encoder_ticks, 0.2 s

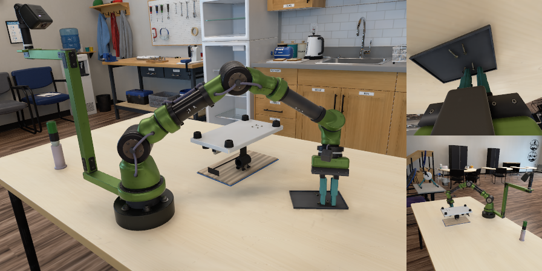R joints 49 54 10 70 -49 78 -76, 328 -403 780, -28 -12 -95, 41 -91 0, 16. Camera -481 -666 1258, 71 63 -32, 65 -76 -6
2609,2665,2156,2841,1488,2939,1178,16

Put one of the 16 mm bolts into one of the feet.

2609,2668,2156,2841,1488,2936,1180,13
